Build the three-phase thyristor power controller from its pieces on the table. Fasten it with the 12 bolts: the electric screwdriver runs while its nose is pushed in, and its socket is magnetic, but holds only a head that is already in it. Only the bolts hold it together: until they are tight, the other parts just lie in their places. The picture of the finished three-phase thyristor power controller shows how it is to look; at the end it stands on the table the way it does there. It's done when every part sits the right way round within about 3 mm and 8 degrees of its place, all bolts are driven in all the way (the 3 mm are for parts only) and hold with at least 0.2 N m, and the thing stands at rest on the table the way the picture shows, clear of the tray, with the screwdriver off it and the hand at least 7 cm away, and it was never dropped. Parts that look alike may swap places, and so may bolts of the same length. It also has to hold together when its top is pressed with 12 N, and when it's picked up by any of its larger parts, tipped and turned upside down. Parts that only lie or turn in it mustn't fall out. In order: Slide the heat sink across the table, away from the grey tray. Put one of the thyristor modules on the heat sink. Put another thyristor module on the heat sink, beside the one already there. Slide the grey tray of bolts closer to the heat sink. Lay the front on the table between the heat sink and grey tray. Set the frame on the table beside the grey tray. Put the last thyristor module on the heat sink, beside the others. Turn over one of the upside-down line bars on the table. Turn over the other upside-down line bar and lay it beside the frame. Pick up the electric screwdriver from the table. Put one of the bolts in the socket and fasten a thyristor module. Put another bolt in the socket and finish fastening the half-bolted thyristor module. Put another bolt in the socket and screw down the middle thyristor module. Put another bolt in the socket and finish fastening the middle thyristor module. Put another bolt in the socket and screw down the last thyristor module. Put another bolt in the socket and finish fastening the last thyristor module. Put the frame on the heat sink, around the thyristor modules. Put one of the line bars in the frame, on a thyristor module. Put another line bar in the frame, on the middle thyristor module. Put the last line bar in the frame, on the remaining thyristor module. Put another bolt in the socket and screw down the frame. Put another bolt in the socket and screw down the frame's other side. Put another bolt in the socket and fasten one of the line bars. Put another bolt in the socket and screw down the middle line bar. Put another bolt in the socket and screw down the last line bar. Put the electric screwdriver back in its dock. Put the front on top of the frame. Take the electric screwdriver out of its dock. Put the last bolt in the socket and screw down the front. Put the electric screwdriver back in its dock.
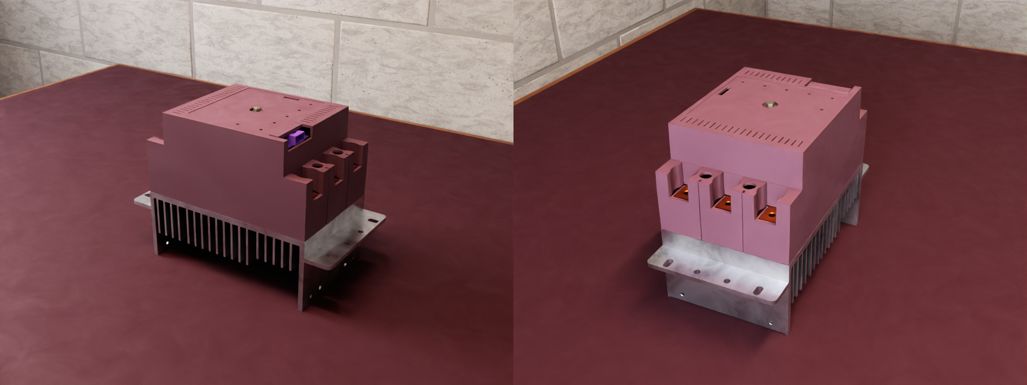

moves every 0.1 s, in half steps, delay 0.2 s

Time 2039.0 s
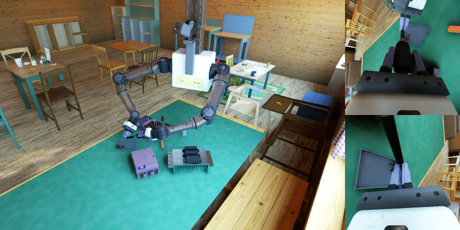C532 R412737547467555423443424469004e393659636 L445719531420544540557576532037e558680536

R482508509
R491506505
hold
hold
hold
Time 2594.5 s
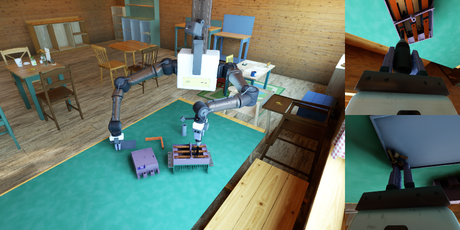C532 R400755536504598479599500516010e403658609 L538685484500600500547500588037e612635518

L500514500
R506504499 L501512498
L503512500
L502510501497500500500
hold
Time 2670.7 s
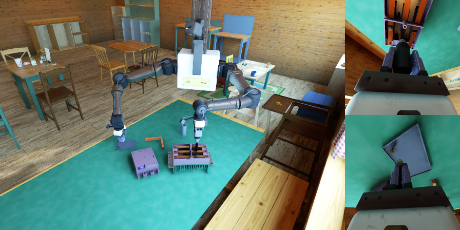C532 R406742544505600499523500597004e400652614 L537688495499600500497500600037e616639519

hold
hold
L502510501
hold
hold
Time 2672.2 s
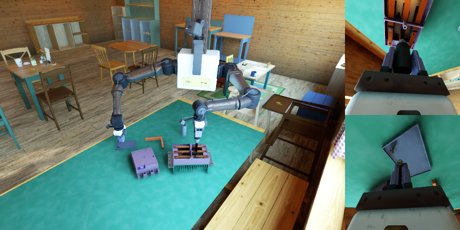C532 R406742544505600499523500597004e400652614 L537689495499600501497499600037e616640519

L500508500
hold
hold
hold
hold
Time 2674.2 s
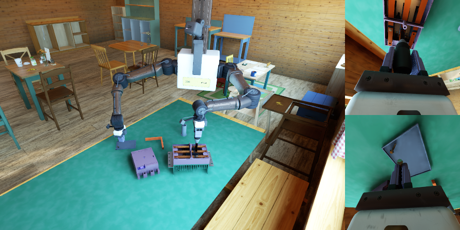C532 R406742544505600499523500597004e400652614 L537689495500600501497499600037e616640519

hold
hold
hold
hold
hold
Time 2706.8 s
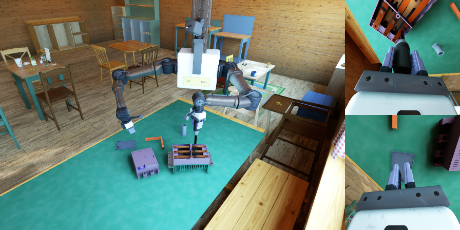C532 R426724548522596516541506409012e400645613 L537683507499600500447500585037e618643520

L500504500
L500506500
L500510500
R500500500 L502512501
hold
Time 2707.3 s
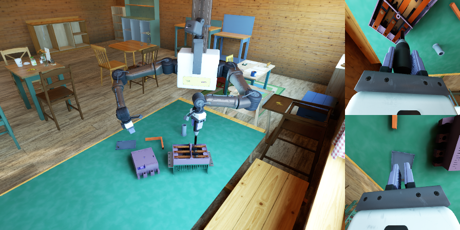C532 R426724548522596516541506409012e400645613 L537683507499600500447500585037e618643520

hold
hold
L500508503
hold
L500506503
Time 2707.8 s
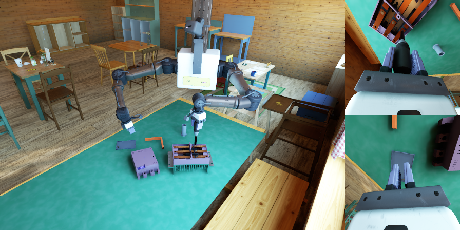C532 R426724548522596516541506409012e400645613 L537684506499600499447500585037e618644520

L500498503
L500492503
L500494500
hold
hold
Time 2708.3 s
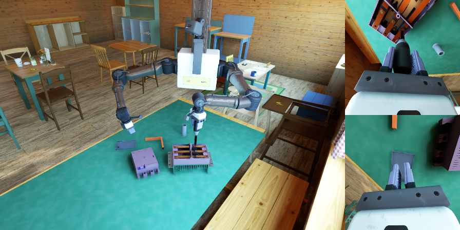C532 R426724548522596516541506409012e400646613 L537683507499600500447500585037e618643520

hold
hold
hold
hold
hold
hold
hold
L500498500
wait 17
L498498499
hold
L497502500
L497504500
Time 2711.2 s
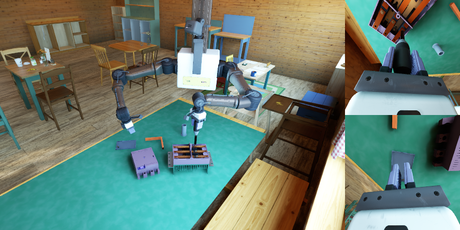C532 R426724548522596516541506409012e400645613 L537683507499600500447500585037e618643520

L498508499
L500512500
L500512500
hold
hold
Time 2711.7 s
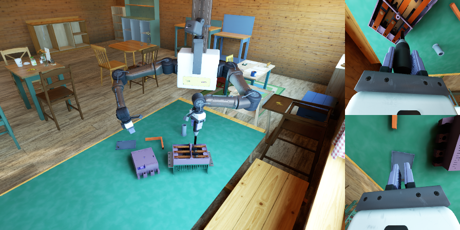C532 R426724548522596516541506409012e400645613 L536684506499600500447500585037e617644520

hold
hold
L503504503
L503496503
L503490503
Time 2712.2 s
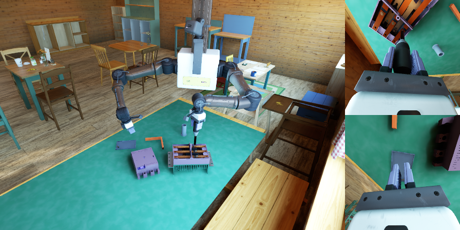C532 R426724548522596516541506409012e400646613 L536684506499600499447500585037e617644520

hold
hold
L498496499
hold
hold
hold
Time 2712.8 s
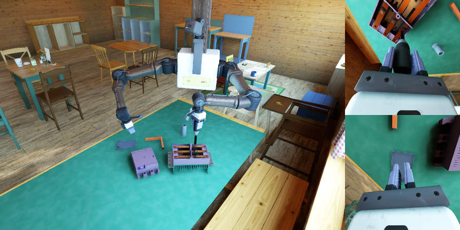C532 R426724548522596516541506409012e400645613 L537683507499600500447500585037e618643520

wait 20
L501500498
hold
L501502498
hold
L501502498
L500506500
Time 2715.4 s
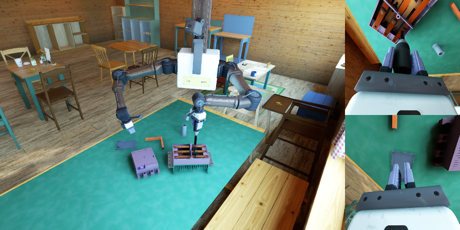C532 R426724548522596516541506409012e400645613 L537683506499600500447500585037e618643520

L500508500
L500512500500498500500
hold
hold
hold
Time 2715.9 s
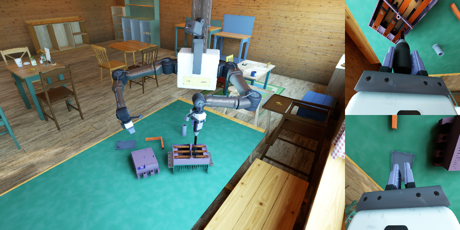C532 R426724548522596516541506409012e400645613 L537684506499600500446500584037e618644520

hold
hold
L502502501
L502494504
L502492504
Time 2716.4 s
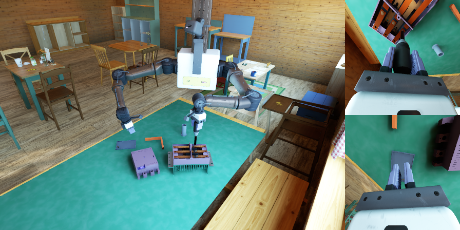C532 R426724548522596516541506409012e400646613 L537684506499600500446500584037e618644520

L500494503
hold
hold
hold
hold
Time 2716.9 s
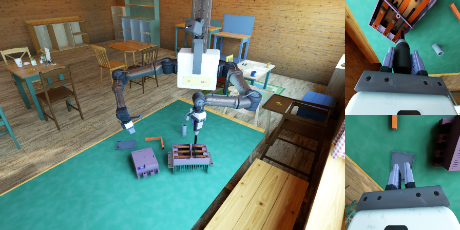C532 R426724548522596516541506409012e400646613 L537683507499600500446500584037e618644520

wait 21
L501500498500502500500
L500502500
L500504500
L500504500
L500504500
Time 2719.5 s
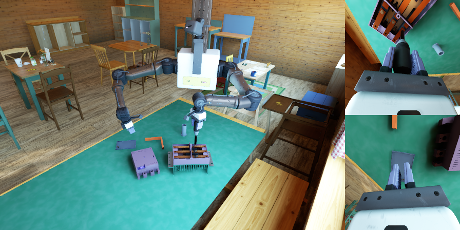C532 R426724548522596516541506409012e400645613 L537683507499600500447500585037e618644520

L500506500
L500506500
hold
hold
hold
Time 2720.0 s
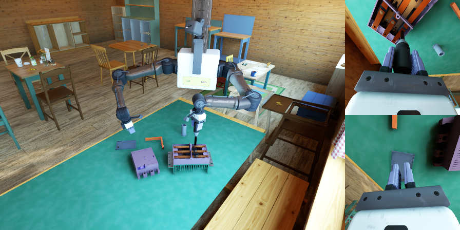C532 R426724548522596516541506409012e400645613 L537685507499600500447500585037e618645520

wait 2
L500502500
L500508500
L500512500
L500514500
L500512500
L500512500
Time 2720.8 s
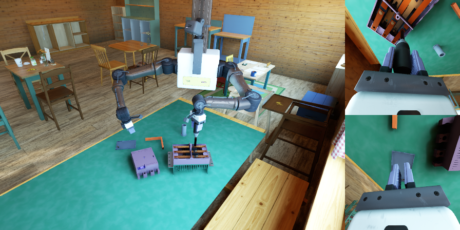C532 R426724548522596516541506409012e400645613 L537687507499600500447500585037e618646520

hold
hold
hold
L500510503
hold
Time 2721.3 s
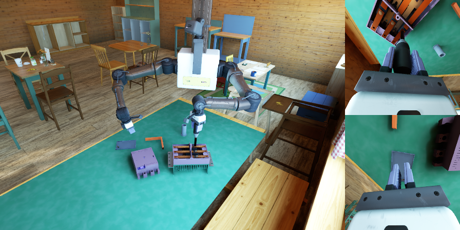C532 R426724548522596516541506409012e400645613 L537688507499600500447499585037e618646520

hold
L500508500
L500510500
hold
hold
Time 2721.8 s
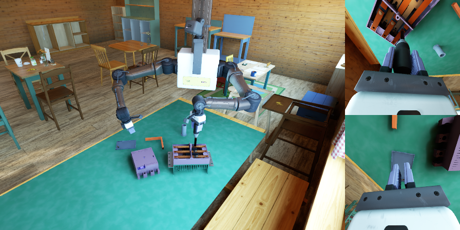C532 R426724548522596516541506409012e400646613 L537688507499600500447499585037e618646520

L502510501
hold
hold
hold
hold
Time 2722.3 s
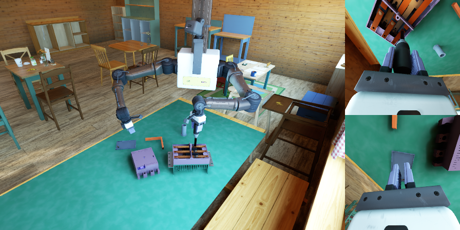C532 R426724548522596516541506409012e400645613 L537688507499600500447499585037e618647520

hold
hold
L502510501
hold
hold
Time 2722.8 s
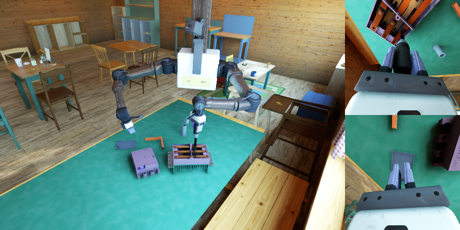C532 R426724548522596516541506409012e400645613 L537688507499600500447499585037e618647520

hold
hold
L500510500
hold
hold
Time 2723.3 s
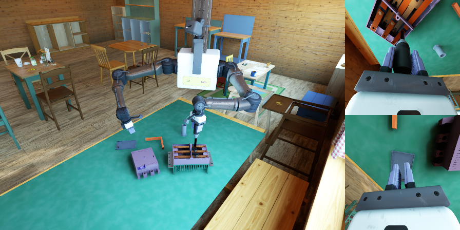C532 R426724548522596516541506409012e400645613 L537689507499600500447499585037e618647520

hold
L502510501
hold
hold
hold
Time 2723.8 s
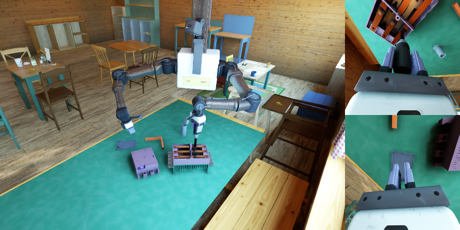C532 R426724548522596516541506409012e400645613 L537689506499600500447499585037e618647520

hold
hold
hold
L500506500
L499496502
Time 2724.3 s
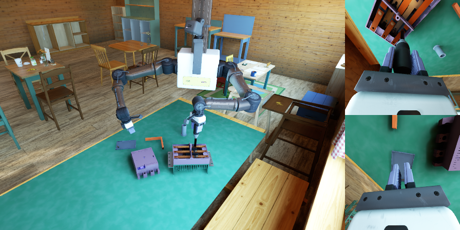C532 R426724548522596516541506409012e400645613 L537689507499600500447499585037e618647521

L499480502e500484497
L500450500
L500416500
L501412498
L500428500
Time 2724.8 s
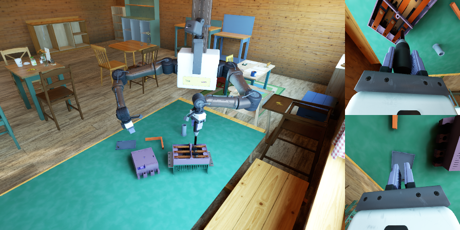C532 R426724548522596516541506409012e400645613 L537682507499600500447500585037e618644520

L500458503
hold
hold
hold
hold
hold
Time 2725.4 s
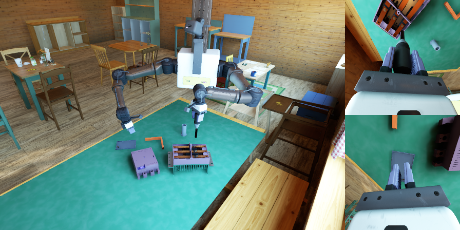C532 R426724548522596516541506409012e400645613 L537670507499600500447500585037e617637519

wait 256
B500499501
B496492510
B488480526
B480467543
L496500505 B476460552
B476462550
B480473537
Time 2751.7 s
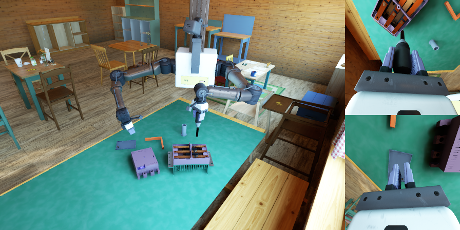C532 R427724546521596517546506411012e395645608 L539670510499600500443500582037e619637529

B490488518
hold
hold
hold
hold
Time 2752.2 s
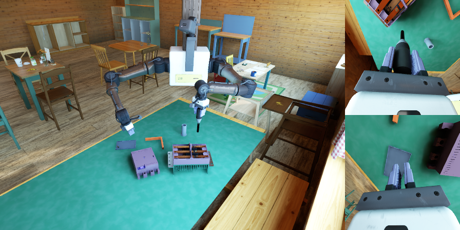C532 R426724543519596520557506418012e388645602 L542670522499600500433500574037e619637548

hold
hold
hold
hold
hold
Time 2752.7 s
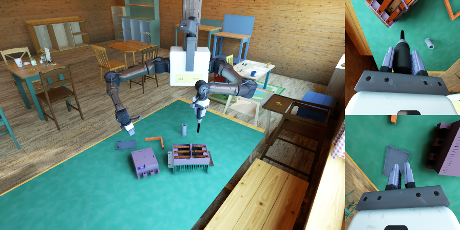C532 R426724542519596520557506418012e388645602 L542670521499600500433500574037e619637547

hold
hold
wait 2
L498502512
L493506530500498500500
L487514554500496500500
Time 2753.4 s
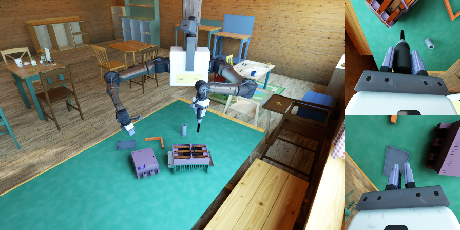C532 R426724543519596520557506418012e388645602 L542670521499600500433500574037e619637547

L477522572500496500500
L472528584500496500500
L470526587500496500500
L473526586501494498500
L473526586501494498500
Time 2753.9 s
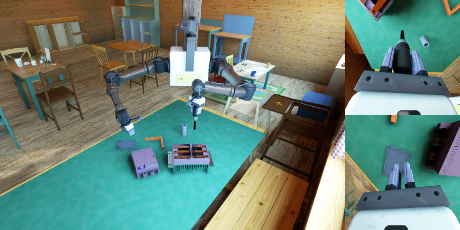C532 R426724543519596520557506418012e388645602 L537675538499600499431500572037e618641547

L473526586502496501500
L471526588502496501500
L471526585500494500500
L471528585
L471526585500496500500e447514495
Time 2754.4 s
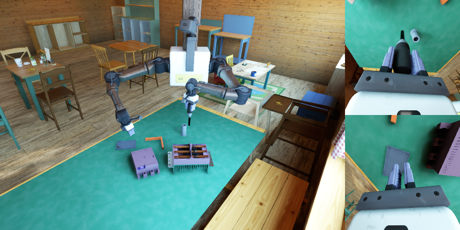C532 R426724543519596520557506418012e388645602 L530683561499600499427500569037e611648546

L473522586503494500500e442490491
L479526569
L488534539500498500500
L495530519
hold
